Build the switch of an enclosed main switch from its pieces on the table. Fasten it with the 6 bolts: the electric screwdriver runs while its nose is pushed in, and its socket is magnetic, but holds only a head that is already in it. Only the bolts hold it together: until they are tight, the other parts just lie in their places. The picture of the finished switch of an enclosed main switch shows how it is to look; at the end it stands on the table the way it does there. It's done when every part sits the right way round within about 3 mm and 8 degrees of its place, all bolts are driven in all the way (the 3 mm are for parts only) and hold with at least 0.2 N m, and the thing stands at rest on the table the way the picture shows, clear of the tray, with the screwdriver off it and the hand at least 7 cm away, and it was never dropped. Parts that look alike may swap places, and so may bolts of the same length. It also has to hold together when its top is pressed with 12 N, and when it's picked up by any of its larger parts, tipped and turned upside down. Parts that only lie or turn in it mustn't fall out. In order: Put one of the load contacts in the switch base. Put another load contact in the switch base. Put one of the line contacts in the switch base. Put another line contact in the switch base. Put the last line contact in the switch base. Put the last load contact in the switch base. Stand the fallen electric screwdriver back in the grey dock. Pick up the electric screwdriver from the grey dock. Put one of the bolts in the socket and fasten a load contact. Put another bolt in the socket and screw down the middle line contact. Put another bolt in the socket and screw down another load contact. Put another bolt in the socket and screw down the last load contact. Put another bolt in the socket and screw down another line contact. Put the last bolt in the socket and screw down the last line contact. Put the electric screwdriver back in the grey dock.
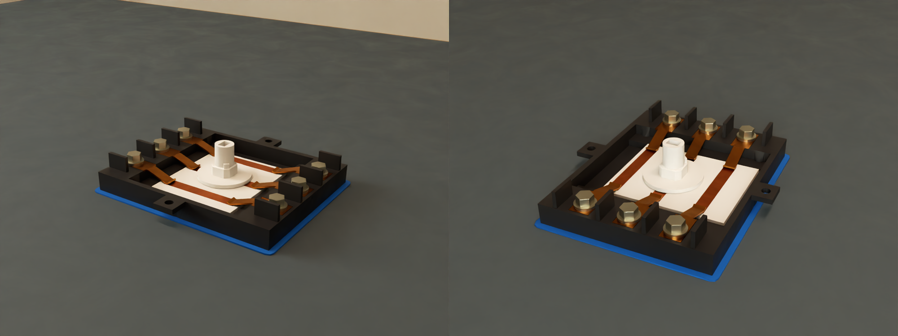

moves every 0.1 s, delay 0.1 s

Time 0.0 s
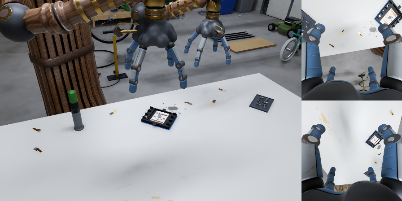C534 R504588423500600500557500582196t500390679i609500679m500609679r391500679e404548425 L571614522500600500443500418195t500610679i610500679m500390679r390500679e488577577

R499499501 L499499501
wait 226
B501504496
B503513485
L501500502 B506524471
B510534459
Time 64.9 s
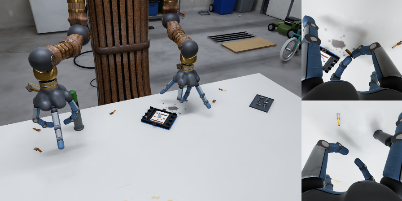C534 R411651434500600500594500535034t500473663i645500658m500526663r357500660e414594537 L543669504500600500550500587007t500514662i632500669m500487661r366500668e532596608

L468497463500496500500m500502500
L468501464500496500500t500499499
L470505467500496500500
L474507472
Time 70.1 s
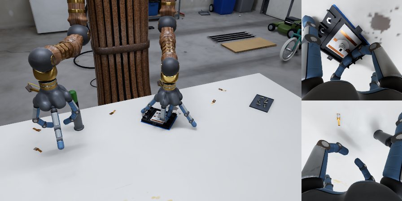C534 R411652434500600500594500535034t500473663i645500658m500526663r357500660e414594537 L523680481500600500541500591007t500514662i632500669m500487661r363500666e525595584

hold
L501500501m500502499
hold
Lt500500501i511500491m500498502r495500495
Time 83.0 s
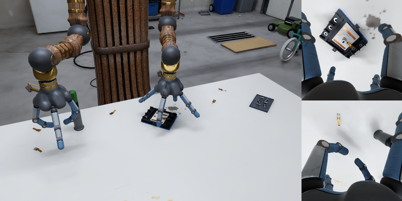C534 R411652434500600500594500535034t500473663i645500658m500526663r357500660e414594537 L523667481500600500541500591195t500610679i644500659m500391679r356500659e526595585

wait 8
R501497502 L501499502t500498501i502500498m500503501r498500498
R502493505500501500500 L504499504t500494502i500501500m500508503r501500500
R505486508500503500500t500501500 L509498506t500489503i497500503m500517505r503500503
R509476513500505500500 L515496508t500479504i495500504m500531506r505500504
R513469518500507500500t500501499m500499499r497500497 L520495510t500480503i492500506m500530504r506500505
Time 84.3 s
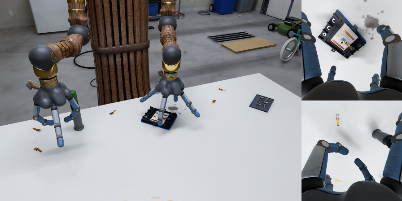C534 R412647436500600500595500532033t500474663i645500658m500526663r357500660e415595539 L525666482500600500541500591180t500602681i642500661m500402682r360500663e527595587

R516464524500509500500t500501500m500499500r496500496 L524495513t500475502i492500506m500537500r507500505
R516467524501509500500 L522496514t500479500i492500506m500531497r508500506
R509481515501505500500 L512497509t500481497i492500505m500526494r507500505
Rr497500497 L503499503t500504495i511500491m500485495r490500492
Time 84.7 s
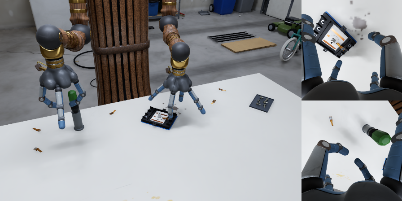C534 R418633445499600499598501520031t500475663i646500658m500526663r357500660e415595545 L535664487500600500541500591110t500573684i633500668m500443683r367500668e528596591

R500500500 Lt500512496i511500491m500471497r490500492
Lt500519497i514500489m500465498
Rr497500497e504500498 Lt500517499i507500494m500474499r492500493
Lt500515499m500482499
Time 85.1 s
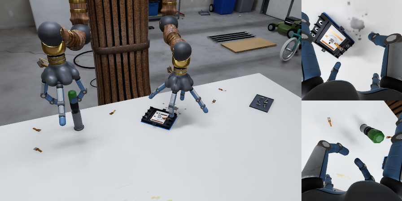C534 R418633445500600500598500520031t500475663i646500658m500526663r358500661e416595544 L535665487500600500541500591146t500584679i643500660m500418679r359500662e528596591

Lt500510500
Rr497500497
hold
Rr497500497e505499498
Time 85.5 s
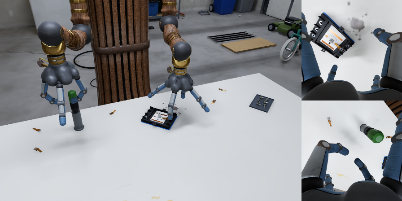C534 R418633445500600500598500520031t500475663i646500658m500526663r360500662e416595544 L535665487500600500541500591172t500596679i646500658m500405679r354500658e528596591

Rr497500497 Lt500499500
Rr497500497
Rr497500497
Re505500498
